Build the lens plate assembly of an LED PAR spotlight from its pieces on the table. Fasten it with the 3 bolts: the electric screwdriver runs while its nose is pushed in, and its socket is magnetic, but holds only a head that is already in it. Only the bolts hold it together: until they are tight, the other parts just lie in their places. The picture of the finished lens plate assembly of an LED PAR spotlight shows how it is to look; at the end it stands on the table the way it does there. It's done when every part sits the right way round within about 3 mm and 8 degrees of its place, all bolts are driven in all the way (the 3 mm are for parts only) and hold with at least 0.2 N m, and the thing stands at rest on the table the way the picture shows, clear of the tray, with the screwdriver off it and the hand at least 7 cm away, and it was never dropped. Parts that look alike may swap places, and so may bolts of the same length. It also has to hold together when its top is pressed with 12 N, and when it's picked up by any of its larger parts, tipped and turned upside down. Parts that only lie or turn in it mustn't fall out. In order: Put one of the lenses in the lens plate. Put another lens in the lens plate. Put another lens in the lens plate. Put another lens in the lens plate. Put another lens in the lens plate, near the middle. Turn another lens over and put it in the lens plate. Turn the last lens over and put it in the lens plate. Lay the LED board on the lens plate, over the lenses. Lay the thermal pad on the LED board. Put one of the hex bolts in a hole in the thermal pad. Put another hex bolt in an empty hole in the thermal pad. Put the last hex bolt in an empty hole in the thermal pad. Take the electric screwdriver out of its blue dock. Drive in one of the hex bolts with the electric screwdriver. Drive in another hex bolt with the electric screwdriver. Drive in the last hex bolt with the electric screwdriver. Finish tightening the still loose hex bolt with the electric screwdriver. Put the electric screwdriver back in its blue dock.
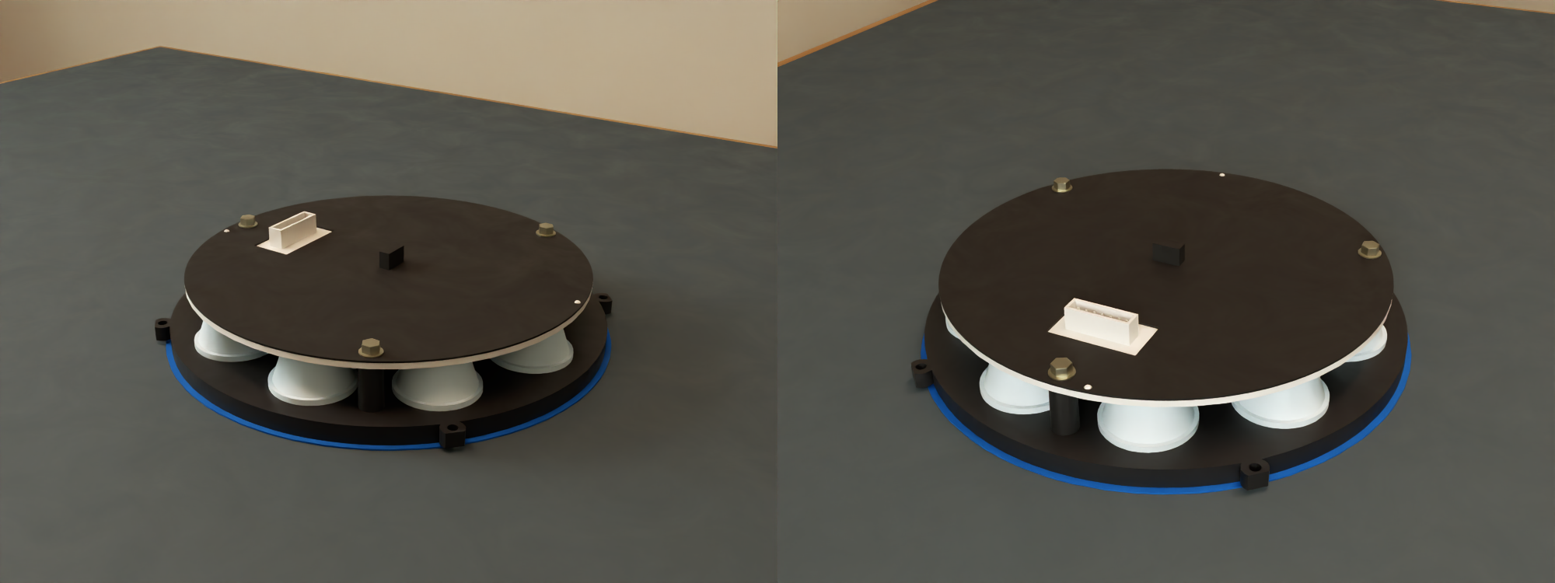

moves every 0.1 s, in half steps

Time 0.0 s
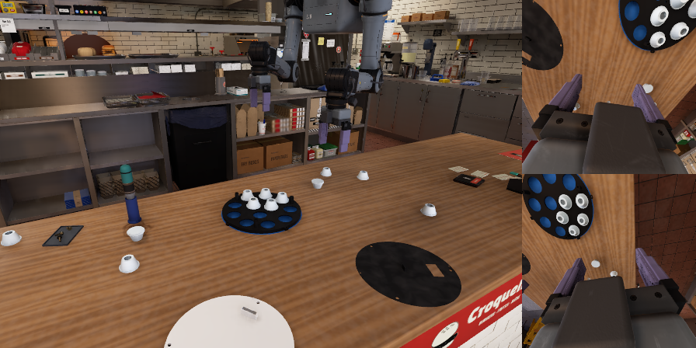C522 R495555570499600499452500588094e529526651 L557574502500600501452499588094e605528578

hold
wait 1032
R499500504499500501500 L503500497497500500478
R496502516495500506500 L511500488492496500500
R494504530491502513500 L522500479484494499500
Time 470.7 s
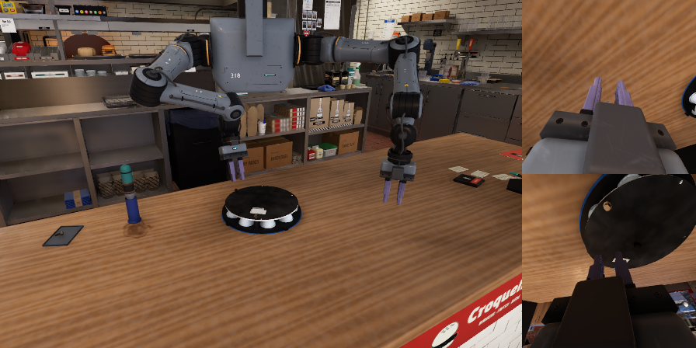C522 R475612515514594468591500541023e411524492 L599609464497600494408499539028e619502528

B558526444
B557526445
B554525448
B549522453
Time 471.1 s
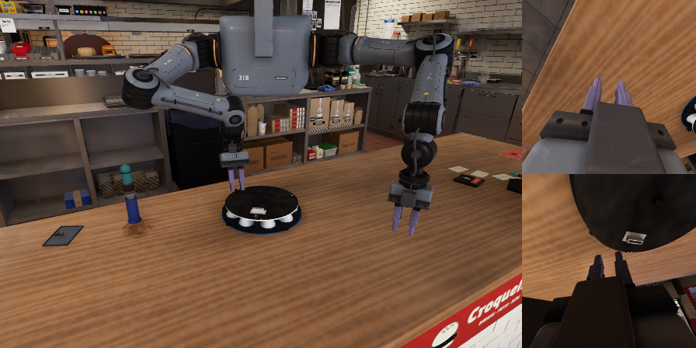C522 R476612494509594466597500525023e409524482 L590609422496600495416499554028e620502483

B542519460
B533515468
B523511478
B512506488
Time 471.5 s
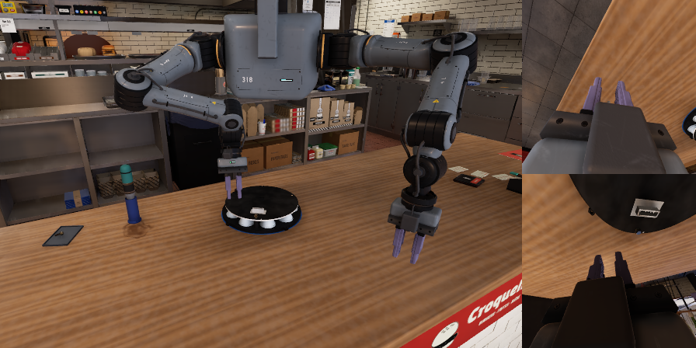C522 R474612481505594465599500515023e407524475 L580609398495600495421499562028e617502455

hold
hold
hold
hold
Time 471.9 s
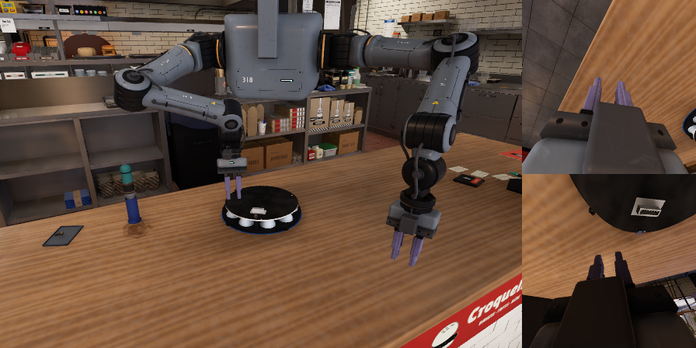C522 R474612481505594465599500515023e407524475 L579609398495600495422499562028e616502454

hold
hold
hold
hold
hold
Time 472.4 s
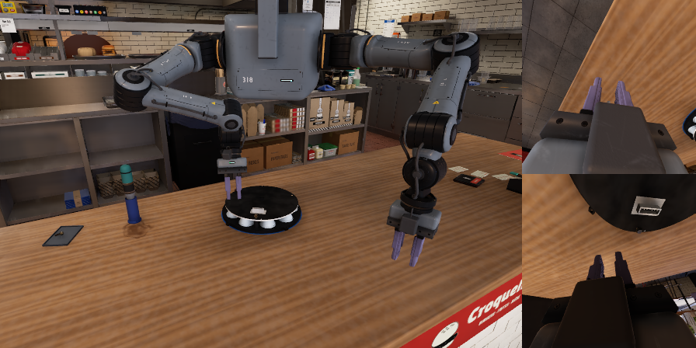C522 R474612481505594465599500515023e407524475 L580609397495600495422499562028e616502454

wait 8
R497500497500500500492
R484500488
R468502473503500500500
R444504457506502500500
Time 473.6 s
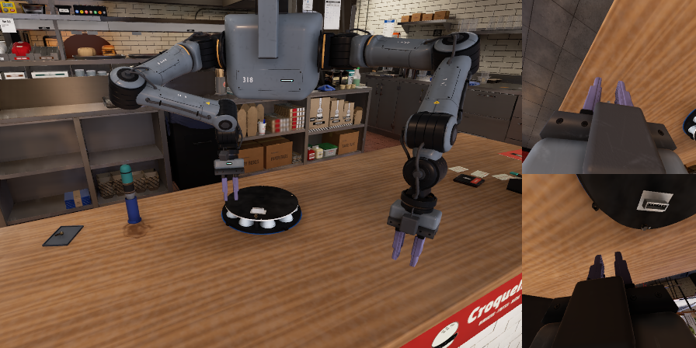C522 R471612478505594466599500515016e400522478 L580609397495600495422499562028e616502454

R428506445507502501500
R419506440507500501500
R418508442506500500500
R414506446506502500500
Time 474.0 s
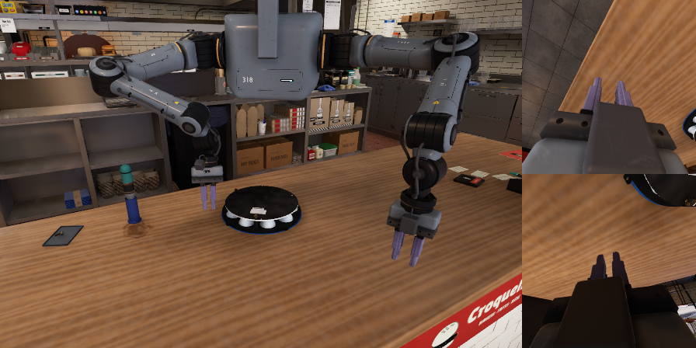C522 R454614465503596471599501514015e383516492 L580609397495600495422499562028e617502454

R410504453508502500500e453470552
R407506456508502500500
R405508462507502501500
R404508469507502501500
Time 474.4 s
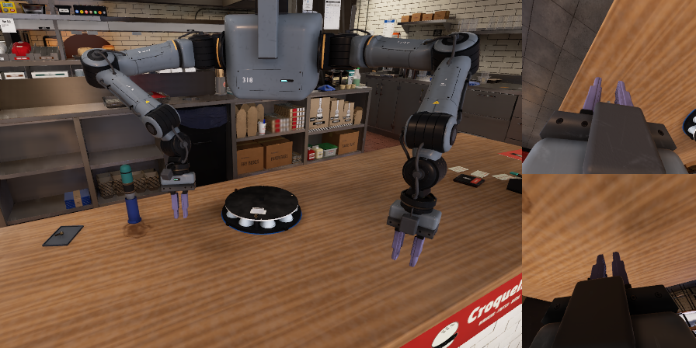C522 R433615455503597477599500512015e374511502 L579609397495600495422499562028e617502454

R403508476507502501500
R400508482507502501500e479484535
R399506486507502501500
R396506492507500501500
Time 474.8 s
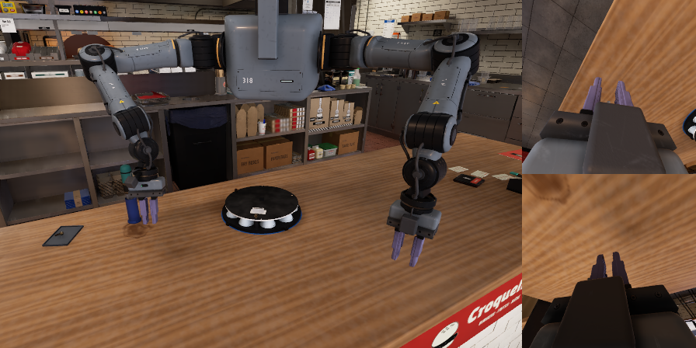C522 R414617451502598482599500511015e369508511 L580609397495600495422499562028e617502454

R394506498509500502500
R397506506510502501500
R400506512508504500500
R400508520507502501500e491492524
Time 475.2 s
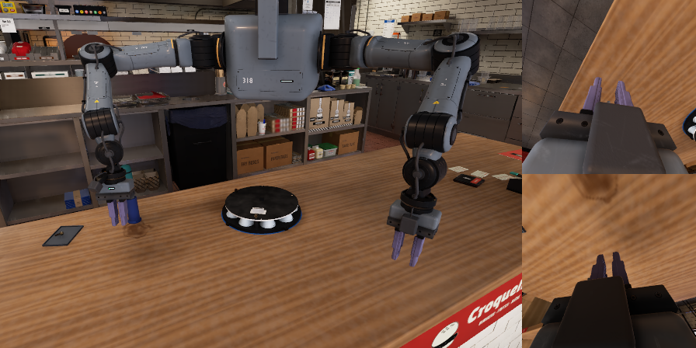C522 R389618452502599489600499509015e366507517 L580609397495600495422499562028e617502454

R402508527509502502500
R404508531509502502500
R404506537507502501500
R407504543507502501500
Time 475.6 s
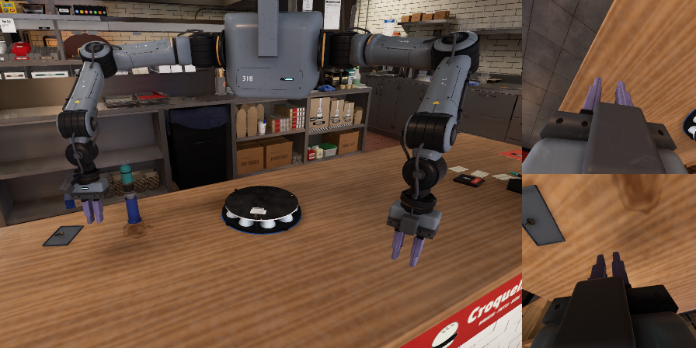C522 R367620459501600495600500508015e364506522 L580609397495600495422499562028e616501454

R409506547506502503500
R412508549506500503500
R415510552507500501500
R431526543506502500500
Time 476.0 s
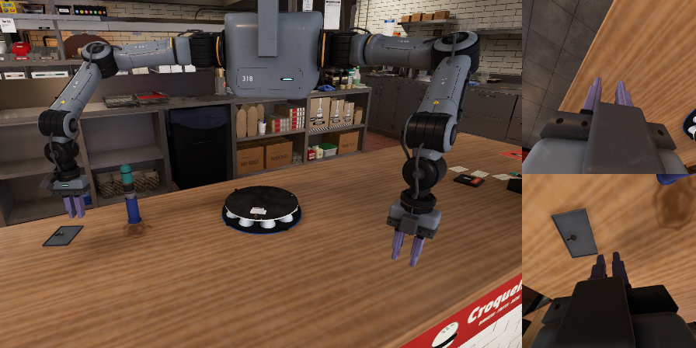C522 R348621469500600500600500508015e363507527 L579609397495600495422499562028e616501454

R449542529504502501500
R475544515
R492534506
R497518503
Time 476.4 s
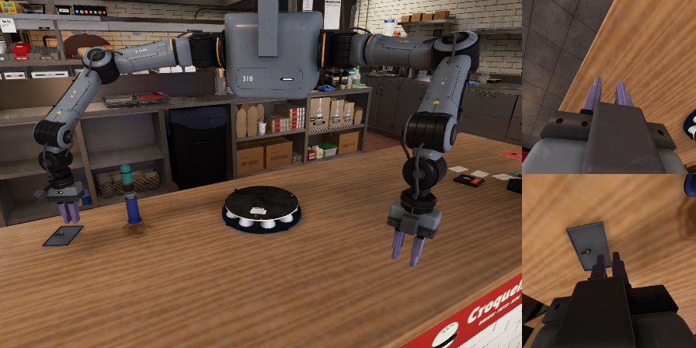C522 R341630474499600502600500507015e364511524 L580609397495600495422499562028e616501454

hold
hold
hold
hold
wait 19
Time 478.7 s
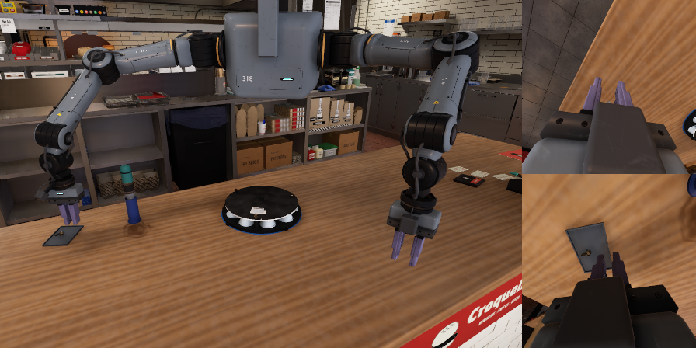C522 R341630474499600502600501507015e364511524 L580609397495600495422499562028e616501454

R499508499
R499524499
R499534499
R500534500
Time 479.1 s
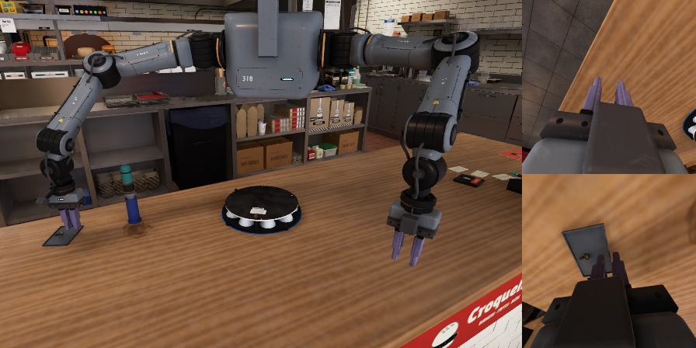C522 R340636474499600502600501507015e366514522 L580609397495600495422499562028e616501454

R500528500
R497522500
R497516500
R497510500
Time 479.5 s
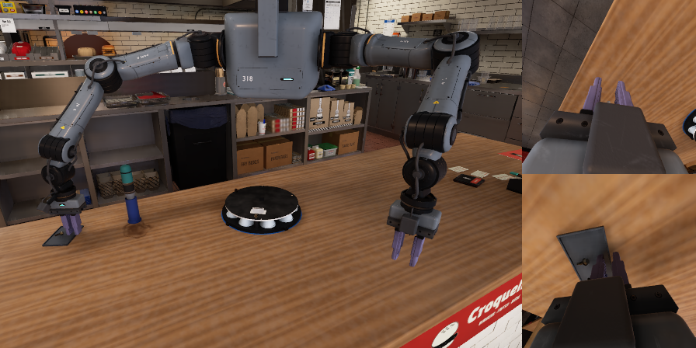C522 R340640474499600502600501507015e367517519 L580609397495600495422499562028e616501454

R500508500
R500506500
R500506500
R500506500
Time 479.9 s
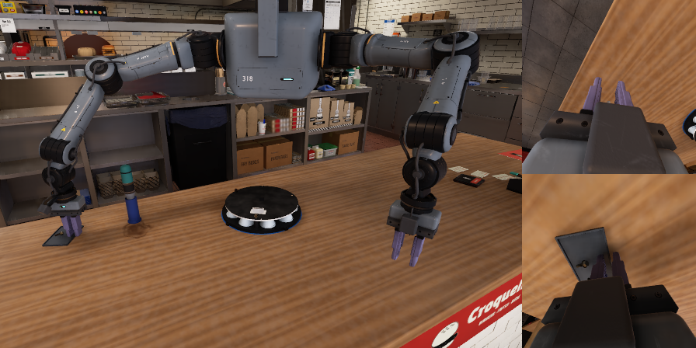C522 R340642474499600502600501507015e368518519 L580609397495600495422499562028e616501454

R500504500
R500502500
hold
R500500500500500500485
hold
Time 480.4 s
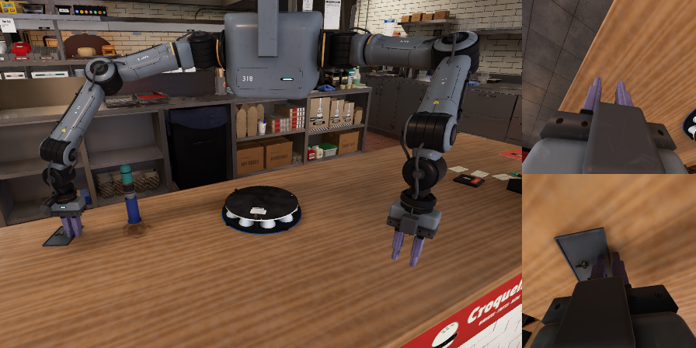C522 R340642474499600502600501507015e368519519 L580609397495600495422499562028e616501454

hold
hold
hold
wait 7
R499500499500504500500
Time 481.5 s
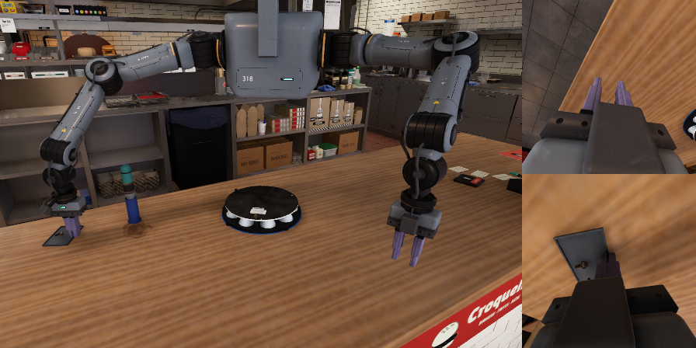C522 R340642474499600502600500507003e368519519 L580609397495600495422499562028e616501454

R498500496500512500500
R497500494500520500500
R498500493500526500500
R498500493499530501500
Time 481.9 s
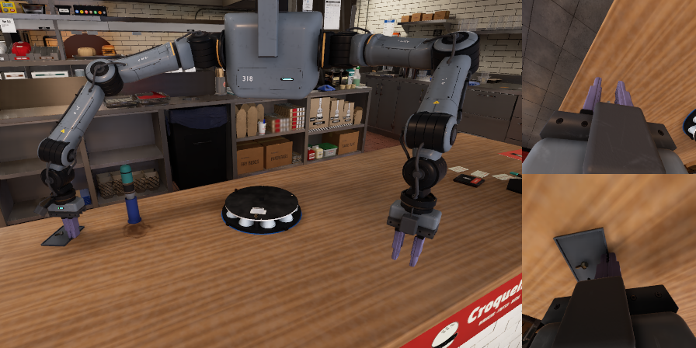C522 R340642472500600502600500494003e368520518 L580609397495600495422499562028e616501454

R500500492499530501500
R500500492500530500500
R498500490500528500500
R498500490500528500500
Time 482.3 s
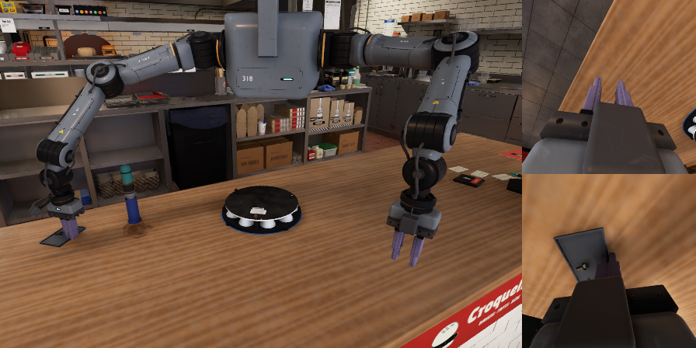C522 R340642471500600502597501474003e369521517 L579609397495600495422499562028e616501454

R498498490499528499500
R498498490499528499500
R497500492500528500500
R495500490500528500500
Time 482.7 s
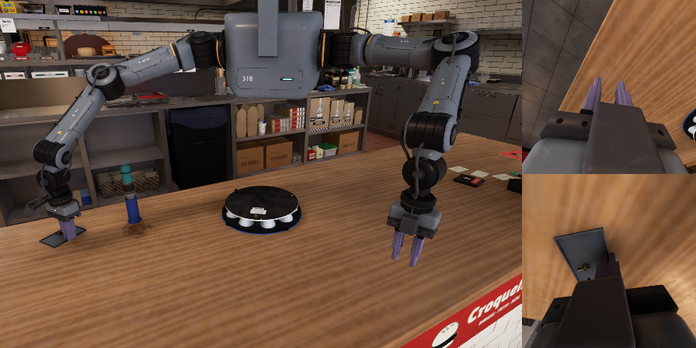C522 R340642469501600502591500458003e370523515 L580609397495600495422499562028e616501454

R494498492499528501500
R495498490499528501500
R497498492500528500500
R497498494500524500500
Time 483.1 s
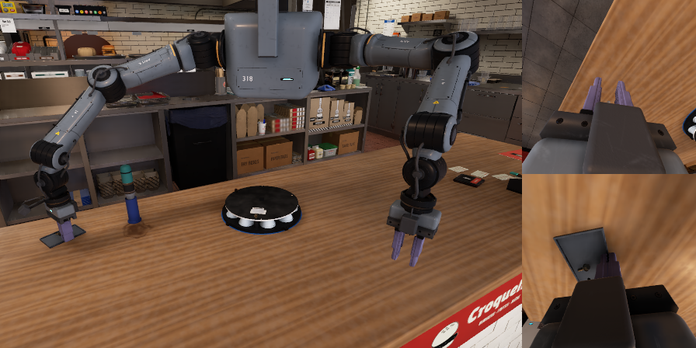C522 R339642467500600502581501442003e371524514 L580609397495600495422499562028e616501454

R497500497500520500514
R499500499500512500512
hold
hold
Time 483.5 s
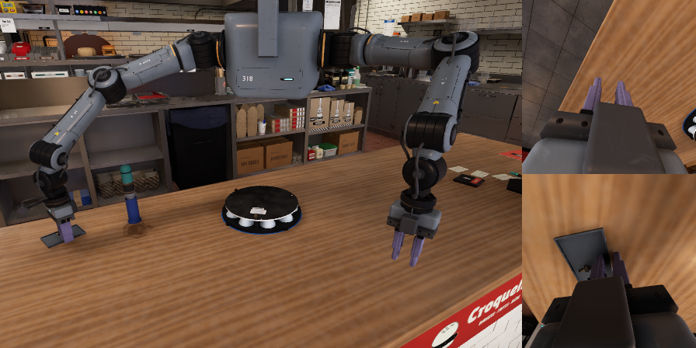C522 R338642467501600502575501434016e372525514 L580609397495600495422499562028e616501454

hold
hold
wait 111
R500492500
R500476500
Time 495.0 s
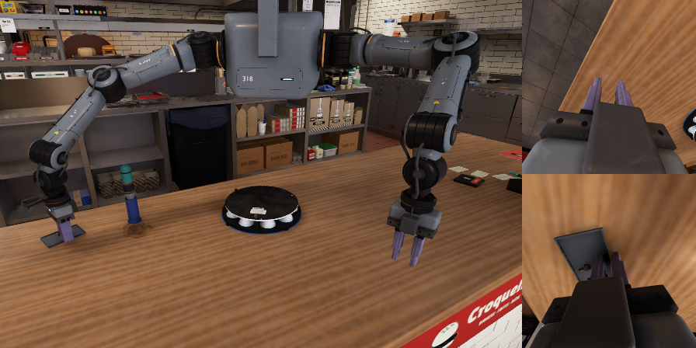C522 R339641467501600502575501434015e371524514 L580609397495600495422499562028e616501454

R499456501
R497434503
R500432503503496500508
R499458504510482501500
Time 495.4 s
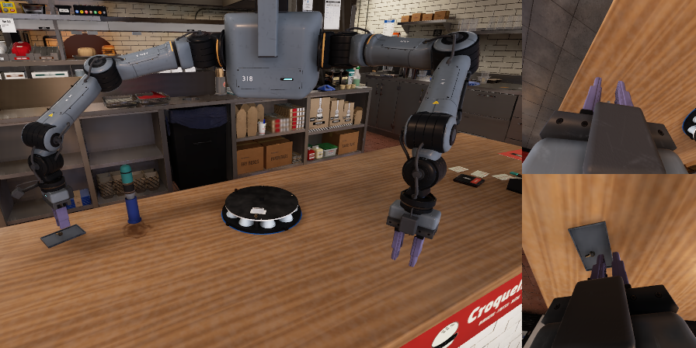C522 R338628468500600503577502437015e367516520 L579609397495600495422499562028e616501454

R500484506517472502500
R502494504520468505500
R499494504520468505500
R497492506520468505500
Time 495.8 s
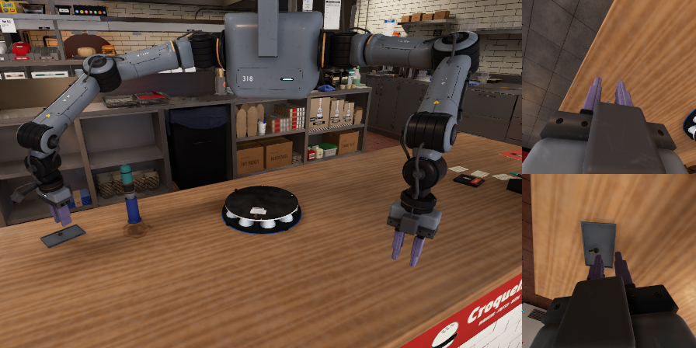C522 R338626469495598517590512458023e370516512 L580609397495600495422499562028e616501454

R497492506520468505500
R496492504519468503500
R497494506519468503500
R497494506520470505500
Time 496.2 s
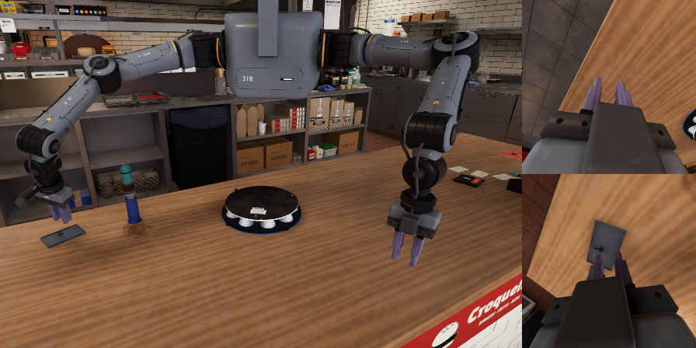C522 R337624470486595528597519483023e374516505 L579609397495600495422499562028e616501454

R496492504520468505500
R496492504520468505500
R496492504520468505500
R496492504519468503500
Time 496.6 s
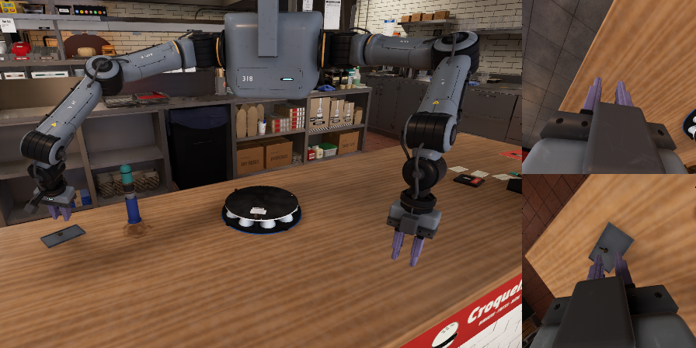C522 R336622470475589537597523511023e378516498 L580609397495600495422499562028e616501454

R494492503519470503500
R494492503520470505500e516494477
R499492501520468505500
R497492503519468503500
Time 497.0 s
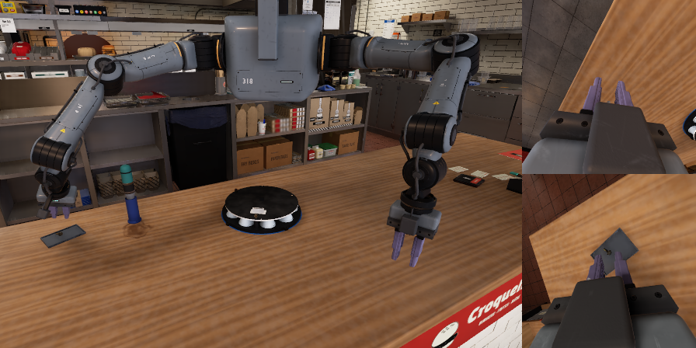C522 R335621471463583543590522536023e381516493 L580609397495600495422499562028e617502454

R494492503517468505500e508502494
R494494503519468503500e507512498
R494496503519468503500
R496498502520468505500e504508496
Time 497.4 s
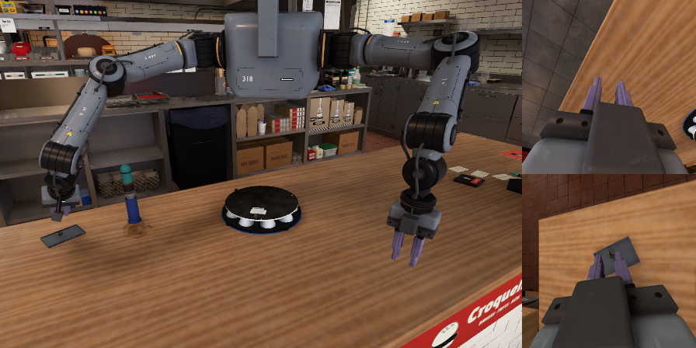C522 R333619471450575543578518560023e382516493 L580609397495600495422499562028e616501454

R496496502520468505500
R494496500519470503500
R492496500517470505500
R494498500517468505500e501508501
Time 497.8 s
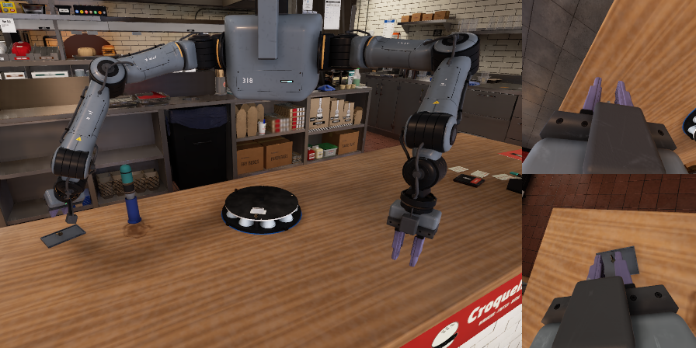C522 R332618471439568540563511577023e383517491 L579609397495600495422499562028e617502454

R497498500519468503500
R494500500519468503500
R492510500516472504500e500516503
R486528503510482504500e500534508
